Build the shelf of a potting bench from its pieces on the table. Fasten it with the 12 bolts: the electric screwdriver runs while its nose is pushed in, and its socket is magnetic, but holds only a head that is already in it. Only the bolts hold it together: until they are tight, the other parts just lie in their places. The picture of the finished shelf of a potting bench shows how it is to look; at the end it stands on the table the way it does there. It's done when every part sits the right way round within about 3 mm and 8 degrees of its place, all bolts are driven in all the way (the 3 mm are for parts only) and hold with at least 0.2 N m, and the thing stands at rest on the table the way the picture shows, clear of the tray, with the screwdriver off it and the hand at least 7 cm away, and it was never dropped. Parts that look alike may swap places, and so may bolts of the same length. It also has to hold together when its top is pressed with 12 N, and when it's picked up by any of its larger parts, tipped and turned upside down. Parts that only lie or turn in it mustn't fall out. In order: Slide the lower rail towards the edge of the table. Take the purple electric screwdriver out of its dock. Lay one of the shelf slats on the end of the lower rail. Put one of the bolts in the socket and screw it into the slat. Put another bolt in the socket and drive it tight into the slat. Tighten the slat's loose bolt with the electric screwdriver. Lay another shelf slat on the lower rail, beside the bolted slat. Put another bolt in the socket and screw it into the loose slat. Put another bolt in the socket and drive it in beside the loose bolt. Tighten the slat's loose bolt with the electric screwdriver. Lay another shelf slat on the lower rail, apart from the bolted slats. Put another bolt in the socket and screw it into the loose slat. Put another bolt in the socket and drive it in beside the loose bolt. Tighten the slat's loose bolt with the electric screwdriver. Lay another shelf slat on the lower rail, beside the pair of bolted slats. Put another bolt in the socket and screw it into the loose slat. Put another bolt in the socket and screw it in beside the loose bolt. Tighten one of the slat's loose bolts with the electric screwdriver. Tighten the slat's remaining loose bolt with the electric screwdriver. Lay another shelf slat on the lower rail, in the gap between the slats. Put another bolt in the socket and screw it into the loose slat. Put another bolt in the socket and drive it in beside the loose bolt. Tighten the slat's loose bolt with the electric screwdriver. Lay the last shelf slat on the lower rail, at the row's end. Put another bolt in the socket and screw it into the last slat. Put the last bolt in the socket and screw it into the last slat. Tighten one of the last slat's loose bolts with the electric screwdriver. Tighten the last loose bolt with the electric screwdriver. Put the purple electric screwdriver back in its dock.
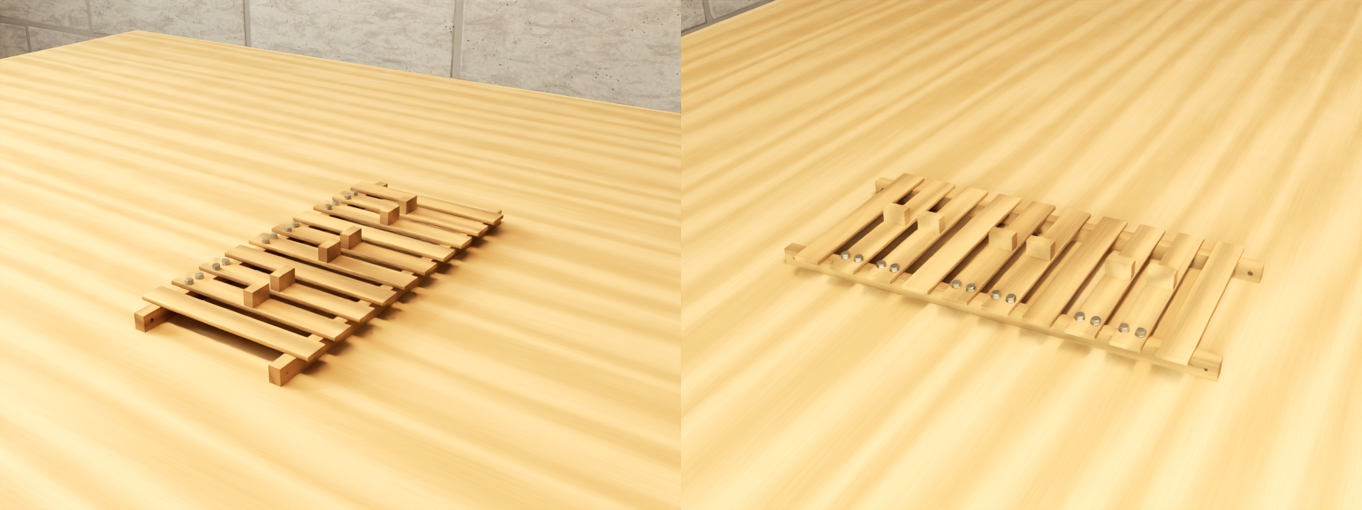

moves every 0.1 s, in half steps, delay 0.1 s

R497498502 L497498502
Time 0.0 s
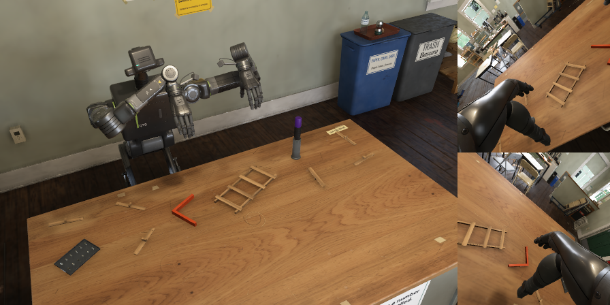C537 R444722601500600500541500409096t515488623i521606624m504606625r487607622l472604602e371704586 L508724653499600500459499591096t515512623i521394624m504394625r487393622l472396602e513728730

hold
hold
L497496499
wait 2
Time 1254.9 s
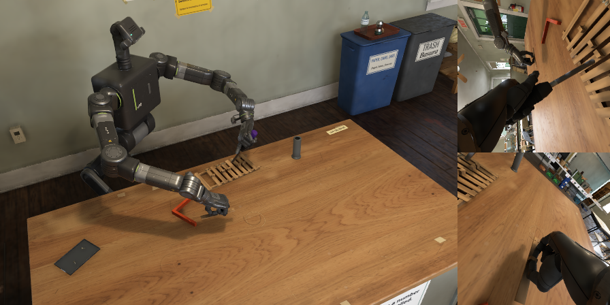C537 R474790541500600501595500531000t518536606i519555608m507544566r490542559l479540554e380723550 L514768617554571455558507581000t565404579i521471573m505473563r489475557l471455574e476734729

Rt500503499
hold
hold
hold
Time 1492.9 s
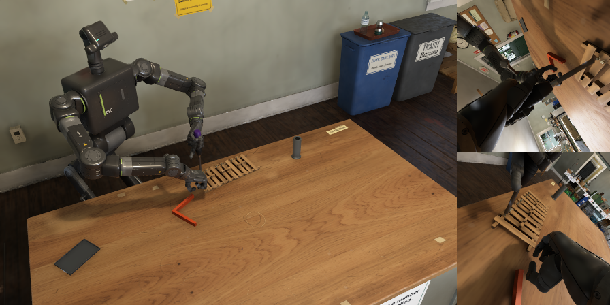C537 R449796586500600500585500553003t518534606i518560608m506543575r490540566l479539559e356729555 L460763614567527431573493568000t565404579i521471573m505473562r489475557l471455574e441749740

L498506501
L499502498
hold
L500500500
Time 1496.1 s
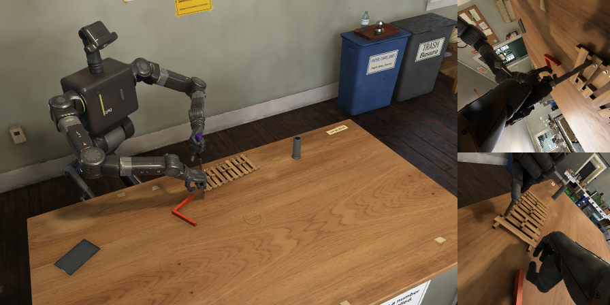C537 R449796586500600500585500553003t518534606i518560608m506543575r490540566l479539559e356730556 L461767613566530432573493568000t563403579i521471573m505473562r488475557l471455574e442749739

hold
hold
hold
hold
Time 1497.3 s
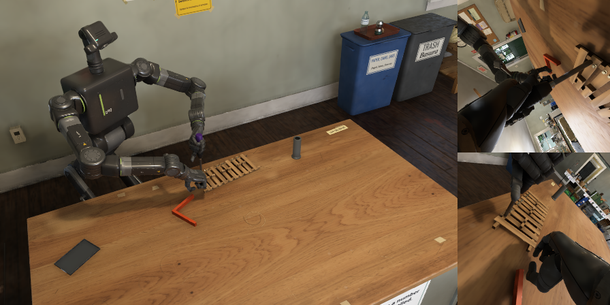C537 R449795586500600500585500553003t518534606i518560608m506543575r490540566l479539559e356730555 L461767614567530432573494568000t563403579i521471572m505473562r488475556l471455574e442749739

hold
hold
hold
hold
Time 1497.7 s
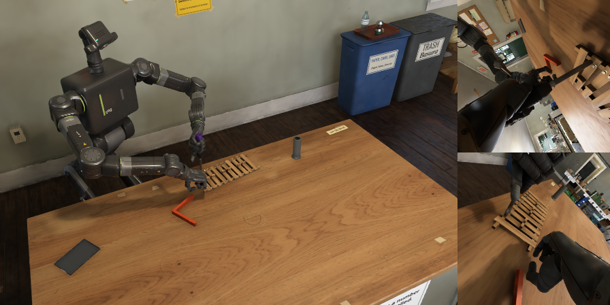C537 R449795586500600500585500553003t518534606i518560608m506543575r490540566l479539559e356730555 L461767614566530432573494568000t563403579i521471572m505473562r488475557l471455574e442749739

hold
hold
L501522502
L499514505
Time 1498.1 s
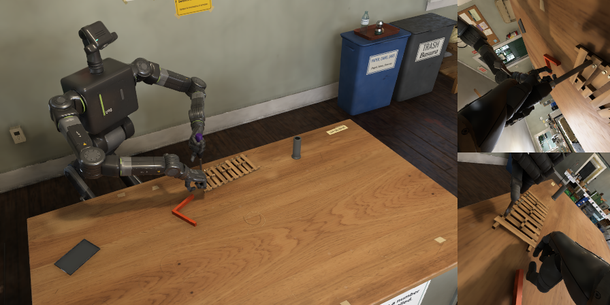C537 R449795586500600500585500553003t518534606i518560608m506543575r490540566l479539559e356730555 L461767614566530432573494568000t563403579i521471572m505473562r488475557l471455574e442749739

L497506506
L495498507e493504511
L495492507
hold
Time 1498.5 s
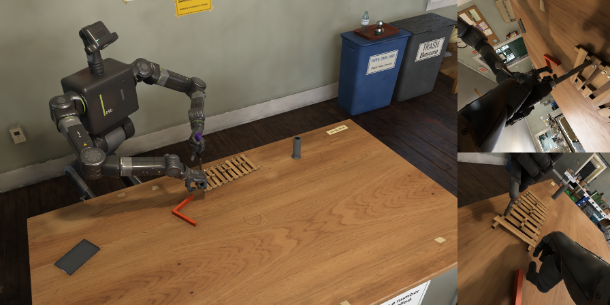C537 R449796586500600500585500553003t518534606i518560608m506543575r490540566l479539559e356730555 L461767614567529432573494568000t564403579i521471573m505473562r488475557l471455574e441749740

L495500503
L497500502
hold
L498500501
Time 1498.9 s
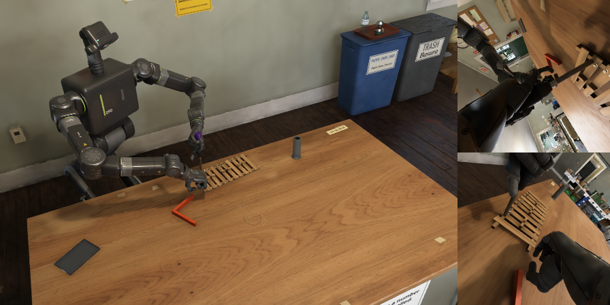C537 R449796586500600500585500553003t518534606i518560608m506543575r490540566l479539559e356730555 L460766615567528431573494568000t564403579i521471573m505473562r489475557l471455574e441749741

hold
hold
hold
hold
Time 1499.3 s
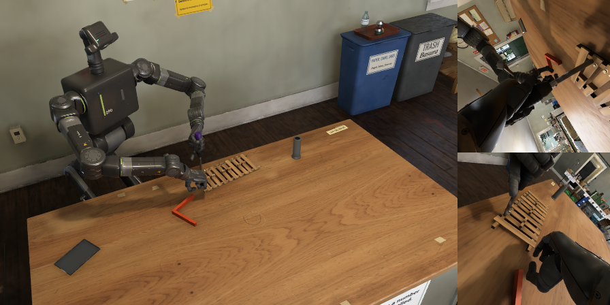C537 R449796586500600500585500553003t518534606i518560608m506543575r490540566l479539559e356730555 L460766615567528431573494568000t564403579i521471573m505473562r489475557l471455574e441749741

hold
hold
hold
hold
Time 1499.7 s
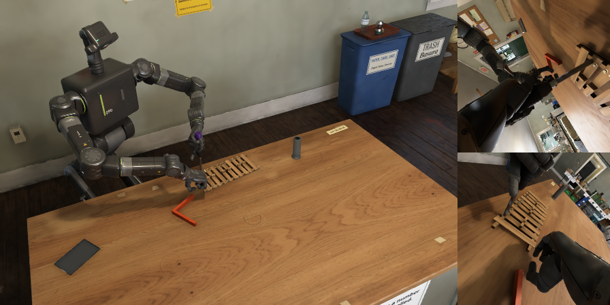C537 R449796586500600500585500553003t518534606i518560608m506543575r490540566l479539559e356730555 L460766615567528431573494568000t564403579i521471573m505473562r489475557l471455574e441749741

hold
L499500498503500501500
L502502492506500503500
L509506483514500508500
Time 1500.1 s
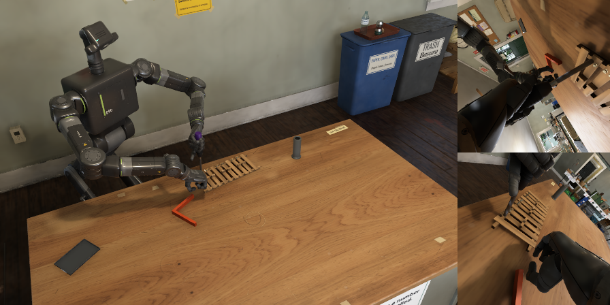C537 R449796586500600500585500553003t518534606i518560608m506543575r490540566l479539559e356730555 L460766615567528431573494569000t564403579i521471573m505473562r489475557l471455574e441749741

L515510475520500514500
L521514469524500518500e535472449
L522518466528500521500
L522518466528500521500
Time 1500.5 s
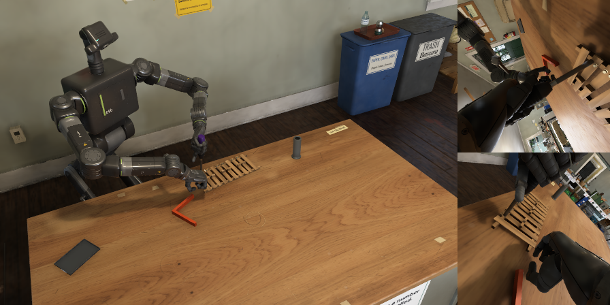C537 R449796586500600500585500553003t518534606i518560608m506543575r490540566l479539559e356730555 L463768611564542436573492568000t564403579i521471573m505473562r489475557l471455574e446746734

L519520466528502521500
L519520468527502519500
L517522469527500519500
L512518477522500515500
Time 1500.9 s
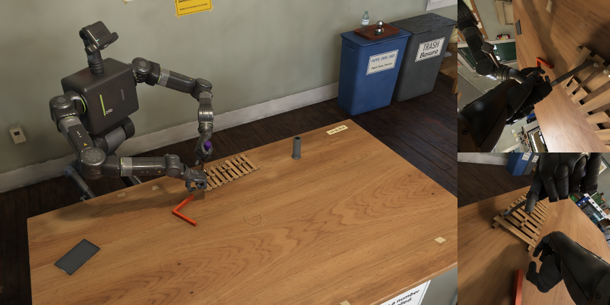C537 R449796586500600500585500553003t518534606i518560608m506543575r490540566l479539559e356730555 L468773604556562445575490566000t564403579i521471573m505473562r489475557l471455574e451742721

L507512484516500512500
L503500494
L499484503500500500500
L493470511490500494500
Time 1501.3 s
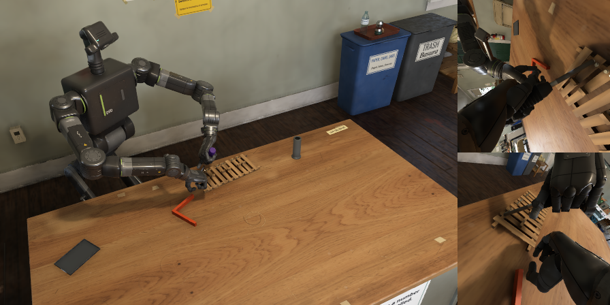C537 R449796585500600501585500553003t518534606i518560608m506543575r490540566l479539559e356729555 L470777601550573454576488564000t564403579i521471573m505473562r489475557l471455574e452741713

L486464520481500488500
L479466528476500482500e491502561
L475466533472498479500
L474466536471500478500
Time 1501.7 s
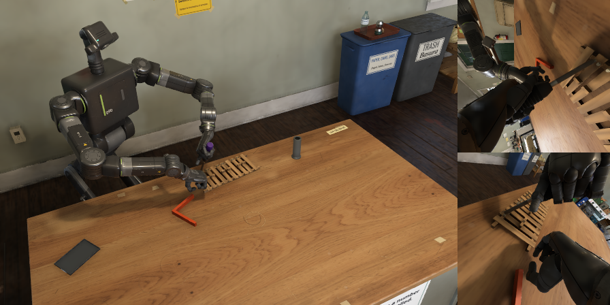C537 R449796586500600500585500553003t518534606i518560608m506543575r490540566l479539559e356729555 L468771604556564447575489565000t564403579i521471573m505473562r489475557l471455574e452741720

L475472537471500478500
L479474540471500478500
L480480542472500479500
L485484534477500484500
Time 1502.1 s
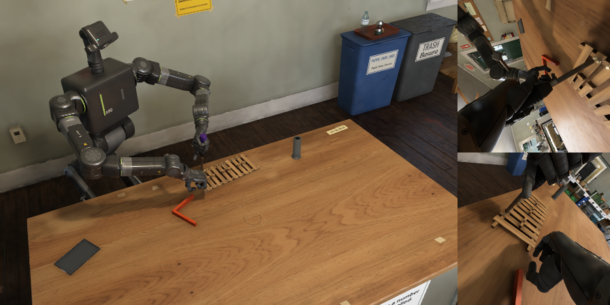C537 R449796586500600500585500553003t518534606i518560608m506543575r490540566l479539559e356729555 L464765611564543436573491568000t564403579i521471573m505473562r489475557l471455574e447743734

L489490525484500488500
L492492514492500493500
hold
L497496499499500498500
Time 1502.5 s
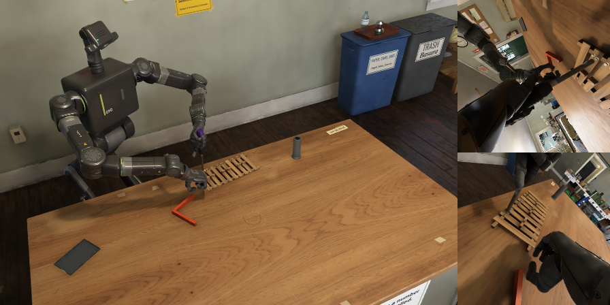C537 R449796586500600500585500553003t518534606i518560608m506543575r490540566l479539559e356729555 L463763616567528432572493569000t564404579i521471573m505473562r489475557l471455574e442745742

hold
hold
hold
hold
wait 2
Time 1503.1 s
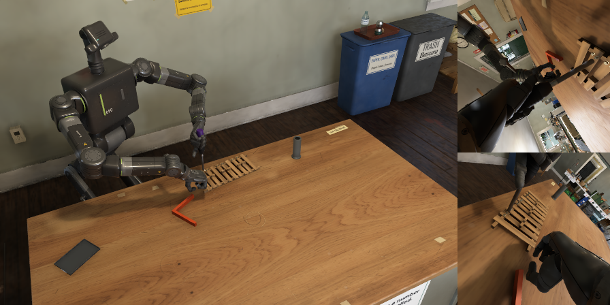C537 R449796586500600500585500553003t518534606i518560608m506543575r490540566l479539559e356729555 L463762616568527432572493569000t564404579i521471573m505473562r489475557l471455574e442746742

hold
hold
hold
hold
hold
hold
hold
L497496502
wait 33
L496502500
L493508500
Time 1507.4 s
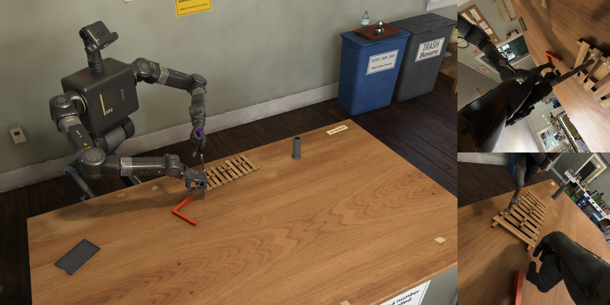C537 R449796586500600500585500553003t518534606i518560608m506543575r490540566l479539559e356729555 L463762617568527432572493569000t564404579i521471573m505473562r489475557l471455574e442746743

L495510499
L497508499
L501502497
L500500496
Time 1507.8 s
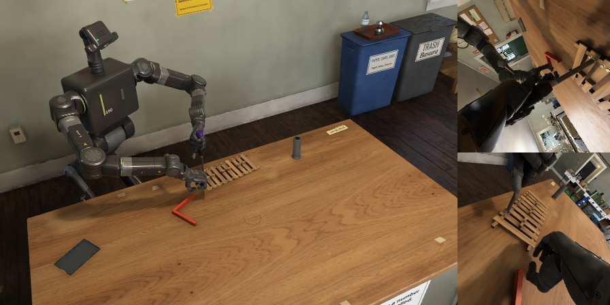C537 R449796586500600500585500553003t518534606i518560608m506543575r490540566l479539559e356729555 L462764616568527431572493569000t564404579i521471573m505473562r489475557l471455574e441747742

L501500497
L501498502e506490503
L499498505500500500500
L495496503
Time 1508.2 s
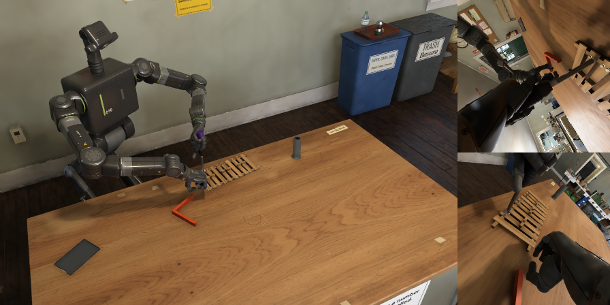C537 R449796586500600500585500553003t518534606i518560608m506543575r490540566l479539559e356730556 L463765616567528432572493569000t564403579i521471573m505473562r489475557l471455574e442746742

L491496501
L490498499
L492498498
L495498496
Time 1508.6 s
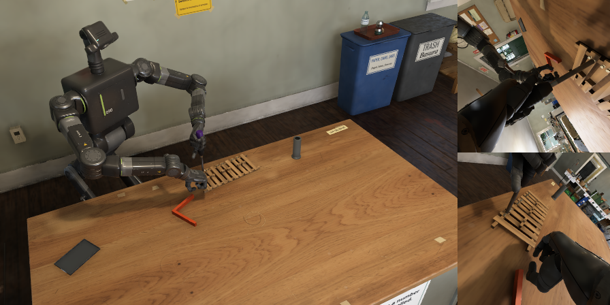C537 R449796586500600500585500553003t518534606i518560608m506543575r490540566l479539559e356730555 L462765616567527432572493569000t564404579i521471573m505473562r489475557l471455574e442746743

L500498496
L501498497
L500496500
L499496503
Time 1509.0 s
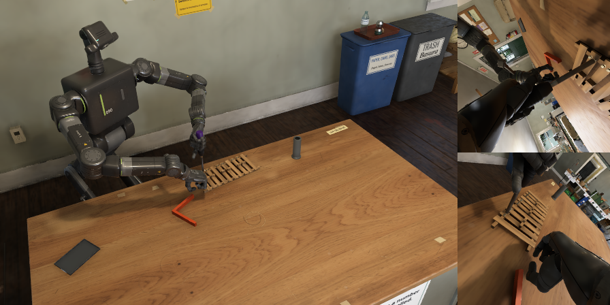C537 R449796586500600500585500553003t518534606i518560608m506543575r490540566l479539559e356730555 L462765616567528432573493568000t564404579i521471573m505473562r489475557l471455574e442746742

L497496502
hold
L496498500
L496498498
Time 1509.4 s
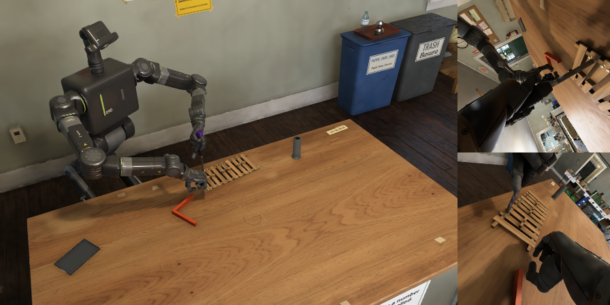C537 R449796586500600500585500553003t518534606i518560608m506543575r490540566l479539559e356730555 L462765616567528432572493569000t564404579i521471573m505473562r489475557l471455574e442746742

L498504497
L500510496
L501518497
L502522496
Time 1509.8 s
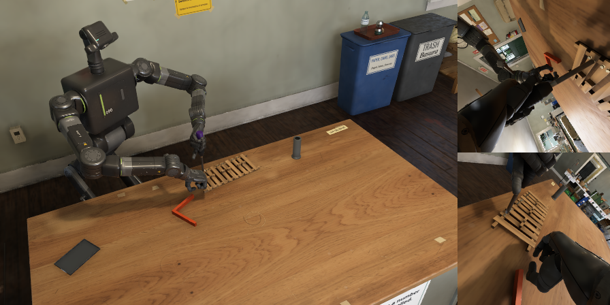C537 R449796586500600500585500553003t518534606i518560608m506543575r490540566l479539559e356730555 L462765616567528432573493568000t564404579i521471573m505473562r489475557l471455574e442746742

L504526495
L507528496
L505530497
hold
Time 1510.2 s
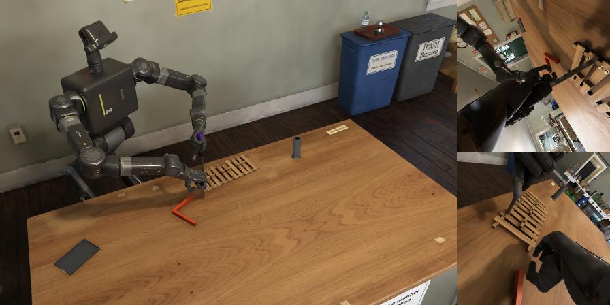C537 R449795586500600500585500553003t518534606i518560608m506543575r490540566l479539559e356730556 L463767615567529432573493568000t564403579i521471573m505473562r488475557l471455574e443746741

hold
L503528501
hold
hold
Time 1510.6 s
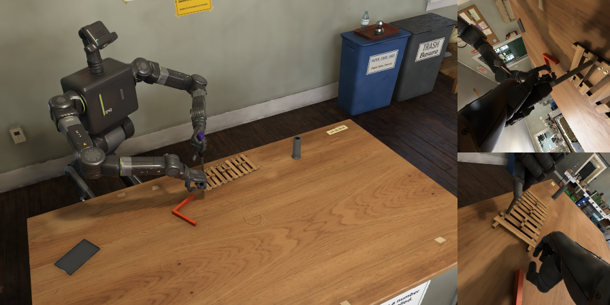C537 R449796586500600500585500553003t518534606i518560608m506543575r490540566l479539559e356730556 L463767615567530432573493568000t564403579i521471573m505473562r488475557l471455574e443746740

hold
hold
hold
hold
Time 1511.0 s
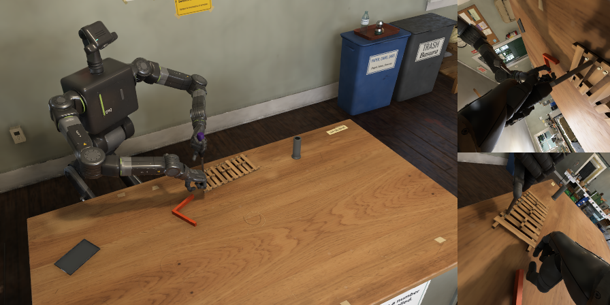C537 R449796586500600500585500553003t518534606i518560608m506543575r490540566l479539559e356730556 L463767615567530432573493568000t564403579i521471573m505473562r488475557l471455574e443746740

hold
hold
hold
hold
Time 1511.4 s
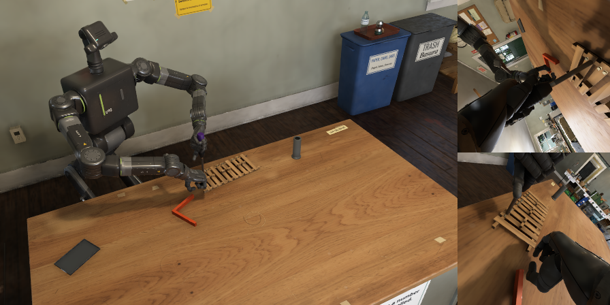C537 R449796586500600500585500553003t518534606i518560608m506543575r490540566l479539559e356730556 L463767615567530432573493568000t564403579i521471573m505473562r488475557l471455574e443746740

hold
hold
hold
hold
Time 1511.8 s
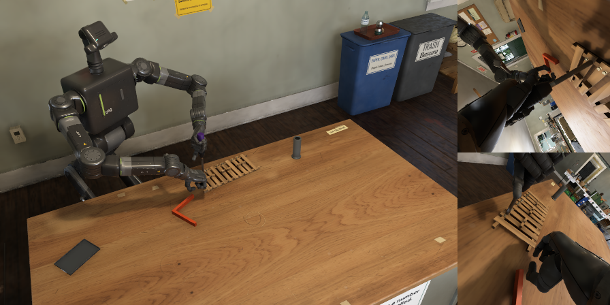C537 R449796586500600500585500553003t518534606i518560608m506543575r490540566l479539559e356730555 L463767615567530432572493569000t563403579i521472572m505474561r488475556l471455574e443746740

hold
hold
hold
hold
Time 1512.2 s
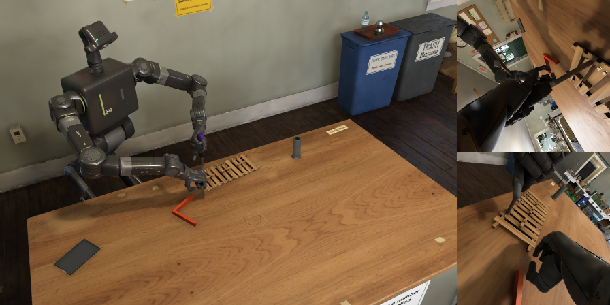C537 R449796586500600500585500553003t518534606i518560608m506543575r490540566l479539559e356730555 L463767615567530432573493568000t564403579i521471572m505473562r488475557l471455574e443746740

hold
hold
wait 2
L499518503
L496508505
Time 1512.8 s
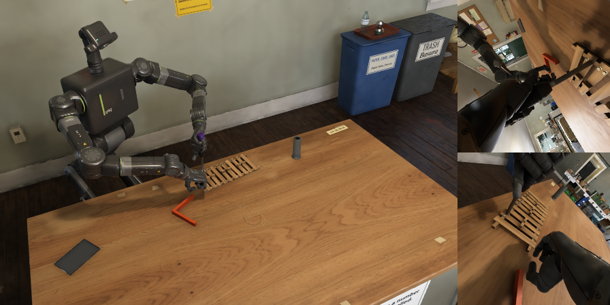C537 R449796586500600500585500553003t518534606i518560608m506543575r490540566l479539559e356730555 L463767615567530432573493568000t564403579i521471572m505473562r488475557l471455574e443746740

L494500506
L493492504
L493492504
L495494503
